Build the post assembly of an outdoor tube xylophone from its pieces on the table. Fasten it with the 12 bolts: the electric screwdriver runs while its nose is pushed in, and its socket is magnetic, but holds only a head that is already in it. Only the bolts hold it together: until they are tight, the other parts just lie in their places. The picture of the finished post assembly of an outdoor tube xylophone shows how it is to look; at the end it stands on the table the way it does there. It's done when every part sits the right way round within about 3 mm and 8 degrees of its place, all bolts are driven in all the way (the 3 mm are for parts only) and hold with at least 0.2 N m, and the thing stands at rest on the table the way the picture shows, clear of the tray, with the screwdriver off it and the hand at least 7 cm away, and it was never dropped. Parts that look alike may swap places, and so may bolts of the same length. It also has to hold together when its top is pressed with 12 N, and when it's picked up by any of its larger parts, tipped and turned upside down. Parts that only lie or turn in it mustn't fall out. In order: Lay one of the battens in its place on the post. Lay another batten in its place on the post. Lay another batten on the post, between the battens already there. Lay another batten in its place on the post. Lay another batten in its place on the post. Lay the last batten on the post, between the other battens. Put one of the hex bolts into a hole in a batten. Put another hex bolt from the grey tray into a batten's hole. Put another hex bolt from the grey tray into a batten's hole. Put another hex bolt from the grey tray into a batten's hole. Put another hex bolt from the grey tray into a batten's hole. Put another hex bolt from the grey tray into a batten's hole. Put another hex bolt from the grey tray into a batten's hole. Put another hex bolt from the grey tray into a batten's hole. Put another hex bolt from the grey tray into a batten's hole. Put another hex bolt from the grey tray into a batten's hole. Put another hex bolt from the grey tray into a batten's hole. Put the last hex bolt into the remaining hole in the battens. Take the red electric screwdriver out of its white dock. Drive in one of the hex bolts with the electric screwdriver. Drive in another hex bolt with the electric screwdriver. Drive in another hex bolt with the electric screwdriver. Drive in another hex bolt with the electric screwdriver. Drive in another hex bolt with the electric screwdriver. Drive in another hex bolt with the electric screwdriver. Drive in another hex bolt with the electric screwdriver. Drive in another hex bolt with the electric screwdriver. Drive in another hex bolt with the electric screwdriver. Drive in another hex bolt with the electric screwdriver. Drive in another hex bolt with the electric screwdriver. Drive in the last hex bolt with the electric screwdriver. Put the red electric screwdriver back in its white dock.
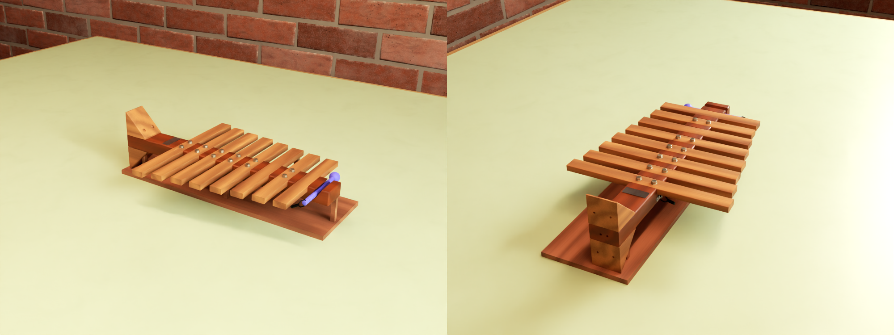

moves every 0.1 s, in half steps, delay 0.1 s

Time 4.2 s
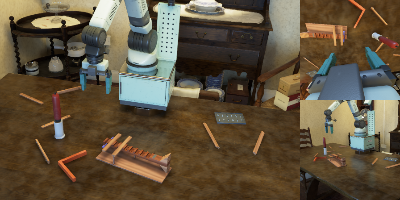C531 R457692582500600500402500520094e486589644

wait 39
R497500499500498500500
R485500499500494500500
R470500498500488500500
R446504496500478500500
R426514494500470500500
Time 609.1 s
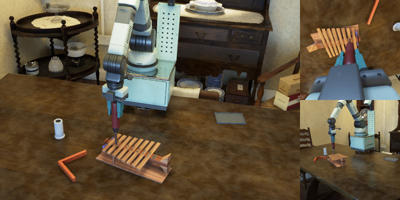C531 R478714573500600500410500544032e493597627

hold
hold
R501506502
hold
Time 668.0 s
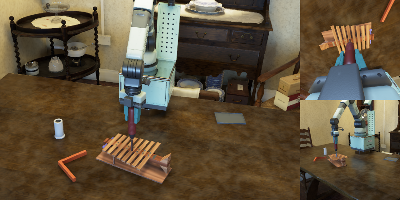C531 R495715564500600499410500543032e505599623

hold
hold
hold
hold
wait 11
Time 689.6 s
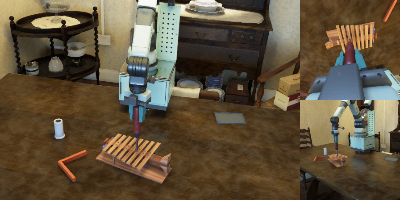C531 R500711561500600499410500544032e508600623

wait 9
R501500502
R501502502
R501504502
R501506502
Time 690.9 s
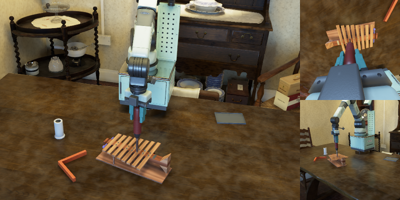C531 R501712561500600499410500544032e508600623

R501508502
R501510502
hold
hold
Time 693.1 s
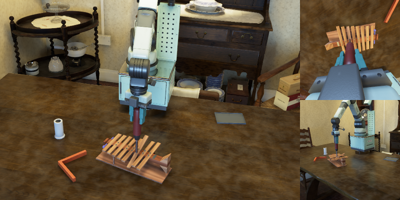C531 R501713561499600496410501544032e508600623

hold
hold
R503510508
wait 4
R500510506
hold
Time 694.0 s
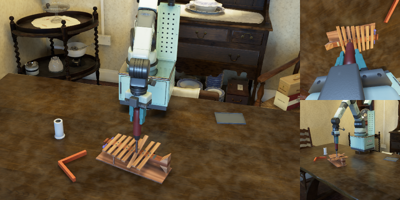C531 R501713561499600496410501544032e508600623

hold
R503510508
R503512508
hold
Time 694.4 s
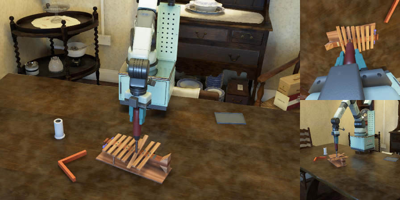C531 R500714561499600496410501544032e508600622

hold
hold
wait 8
R505510507
hold
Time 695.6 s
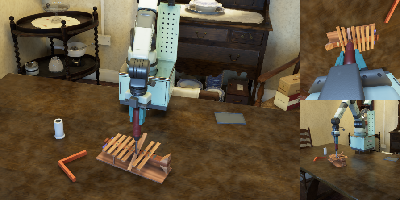C531 R500714560499600496410501544032e508600622

hold
R503510508
hold
R503512509
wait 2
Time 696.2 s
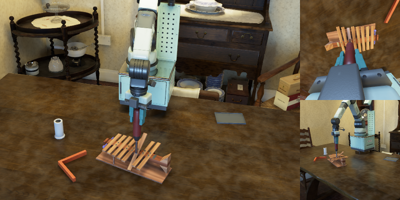C531 R500714560499600496410500544032e508600622

hold
hold
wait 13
R503514508
hold
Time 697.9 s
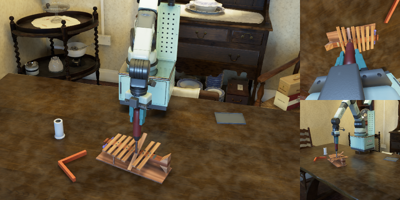C531 R501714560498600496410500544032e509600622

hold
R503514509
hold
hold
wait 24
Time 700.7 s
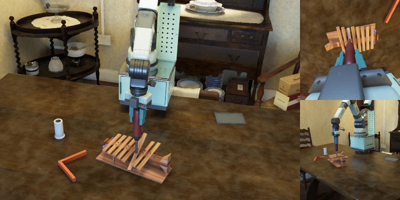C531 R500714560499600496410500544032e508600622

hold
hold
hold
hold
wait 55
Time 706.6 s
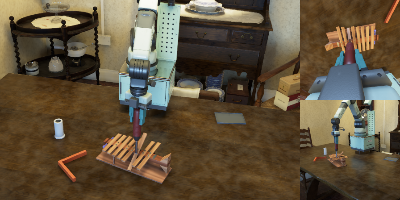C531 R501714560499600496410500544032e508600622

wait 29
R503512509
R503510509
hold
R503508508
R503506508
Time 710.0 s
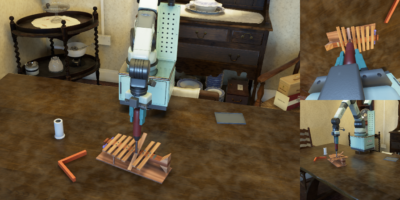C531 R501714560498600496410500544032e508600622

hold
R501506510
R503506509
R503506508
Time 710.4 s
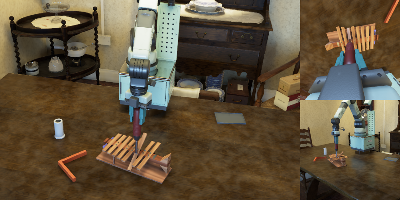C531 R500714561499600496410501544032e508600623

R503504508
hold
R503504509
R503504508
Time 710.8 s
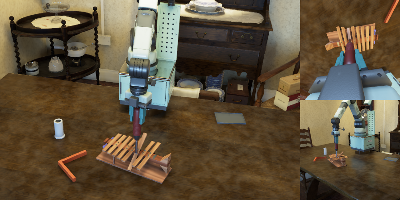C531 R500713561499600496410501544032e508600623

R503502508
hold
hold
R503504508
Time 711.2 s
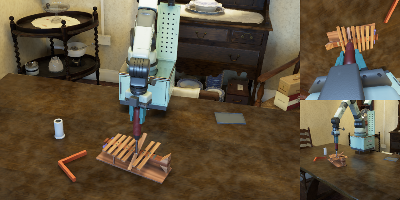C531 R501713561499600496410501544032e508599623

hold
hold
hold
hold
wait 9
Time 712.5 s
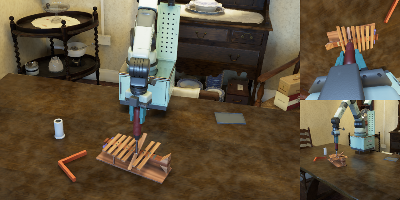C531 R501713561499600496410501544032e508599623

hold
hold
hold
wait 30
R500502506
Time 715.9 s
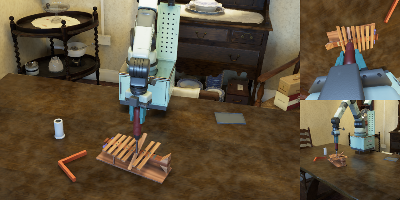C531 R501713561499600496410501544032e508599623

hold
hold
R501502504
hold
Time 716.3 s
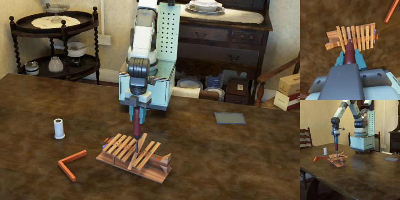C531 R501713561499600497410501544032e508599623

hold
hold
R499500504
hold
hold
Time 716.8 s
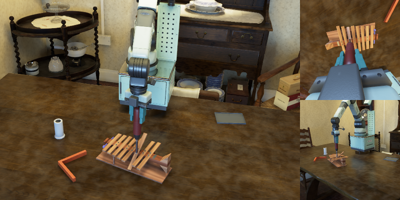C531 R501713561500600497410501544032e508600623

hold
hold
R501500502
hold
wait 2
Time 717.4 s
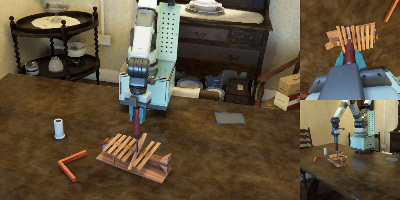C531 R501712561500600498410501544032e508600623

hold
hold
hold
hold
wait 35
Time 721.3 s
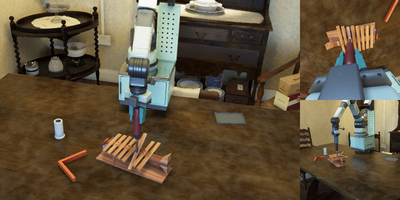C531 R501712561500600498410501544032e508600623

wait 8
R501498502
hold
hold
hold
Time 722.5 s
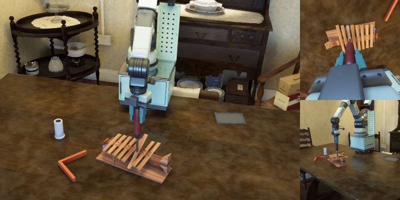C531 R501712561500600499410500544032e508600623

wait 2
R500496500
hold
R499496498
hold
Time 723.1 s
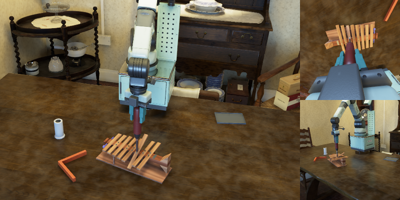C531 R501712561500600499410500544032e508600623

hold
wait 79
R501498502
hold
R501498502
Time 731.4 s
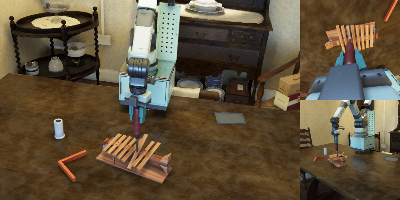C531 R501712561500600499410500544032e508600623

R501498502
R501498504
hold
R503496501
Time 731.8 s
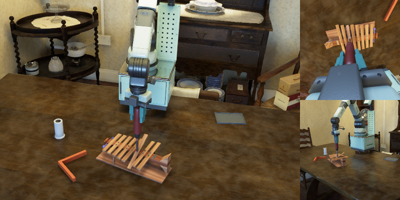C531 R501712562500600499410500544032e508600623

hold
R501498502
R501498502
R501498502
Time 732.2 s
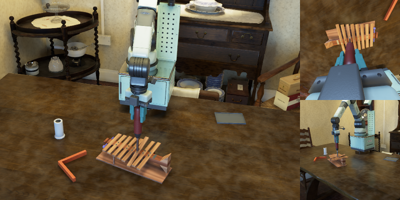C531 R501712562500600499410500544032e508599623

R501498502
R501498502
R503498501
R503498501
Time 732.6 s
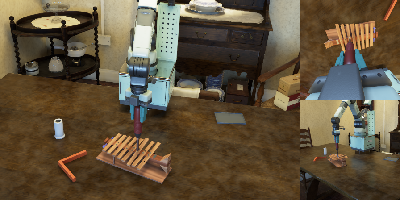C531 R501712562500600499410500544032e508599623

R501498502
hold
R501498502
R501498504
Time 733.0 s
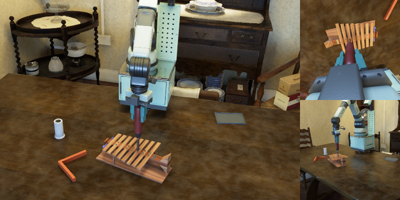C531 R502712563500600499410500544032e508599624

hold
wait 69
R500496500
R500494500
R501490502
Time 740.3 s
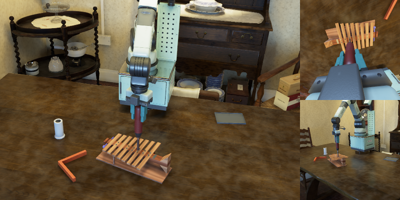C531 R502712563500600499410500544032e508599624

R499490504
R496492508
R493496511
R492498513
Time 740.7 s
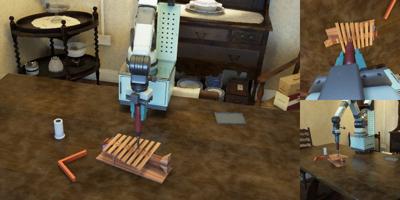C531 R502711564500600499410500544032e508598625

R494498513
hold
R499496503
hold
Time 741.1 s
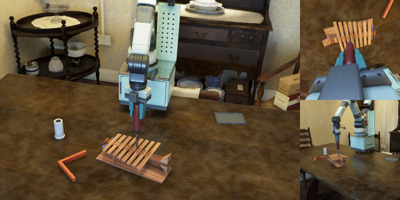C531 R500711566500600499410500544032e507597627

R500498500
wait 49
R506498498
R511498496
R513500494
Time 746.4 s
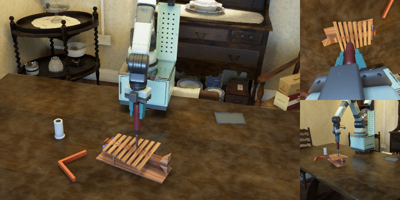C531 R501711566500600499410500544032e508597627

R511502494
hold
hold
R500498500
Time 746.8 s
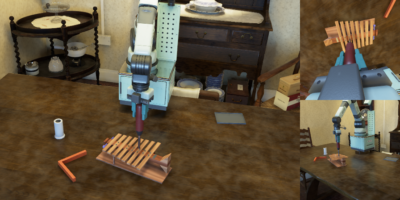C531 R503711565500600499410500544032e509598626

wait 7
R502500499
hold
R502504499
R500506500
R501508502
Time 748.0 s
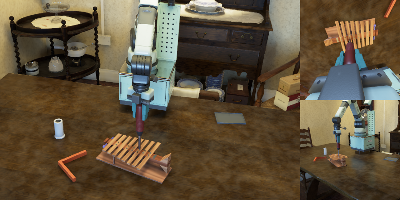C531 R503712565500600499410500544032e509598625

R501510502
R501510502
hold
R500508500
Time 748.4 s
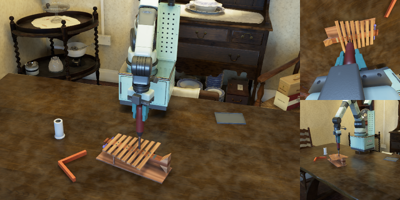C531 R503713565500600500410500544031e509598625

hold
R498506501
R498508501
hold
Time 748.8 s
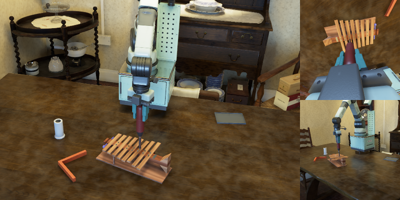C531 R503713566500600501410500544032e509598625

R500508500
R500508500
hold
hold
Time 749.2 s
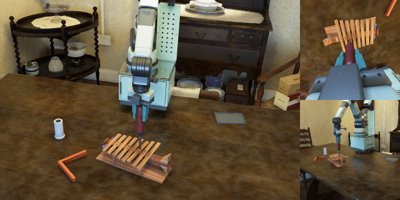C531 R503713566500600500410500544032e509598625

hold
hold
R499510498
hold
R500498500500500500500
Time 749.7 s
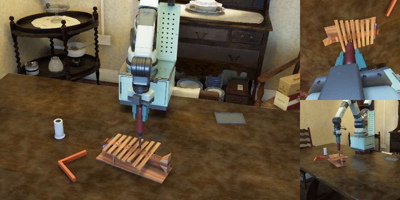C531 R503713566500600500410500544032e509598625

R500498500498500501500
hold
hold
hold
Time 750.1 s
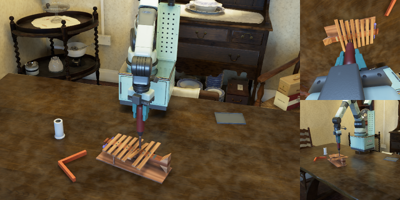C531 R504712566500600501410500544032e509598625

hold
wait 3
R497502497
R497498497
R497498497494500502500
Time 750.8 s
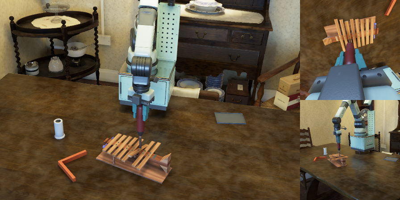C531 R504713566501600501410500543032e509598625

R496500495
hold
R496500495
R498500494
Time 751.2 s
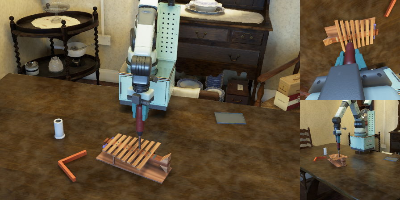C531 R503712566500600500410500543032e509598625

R498502494
R499502496
hold
hold
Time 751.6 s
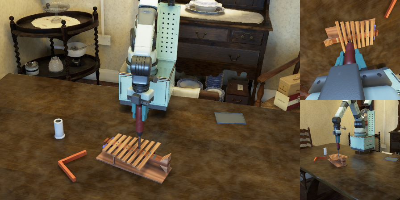C531 R503712565500600499410500543032e509598625

hold
hold
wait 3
R501506504
R501510508
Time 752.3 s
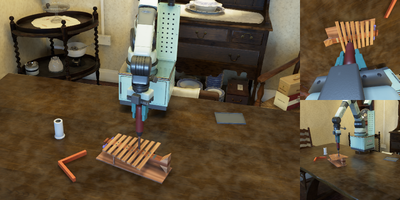C531 R503712565500600499410500543032e508598625

R501512508
R501512504
R501510502
hold
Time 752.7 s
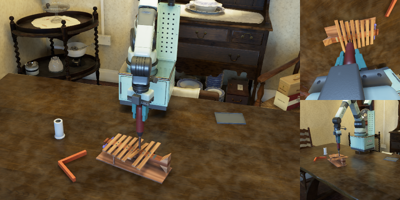C531 R503713566501600500410500543032e508598625

hold
R498506494
hold
R499508496
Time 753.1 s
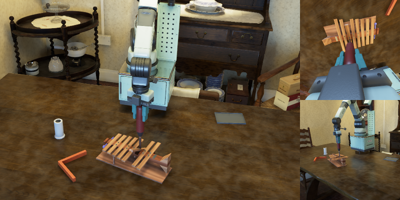C531 R503714566501600502410500543032e508599624

hold
hold
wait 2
R496506495
hold
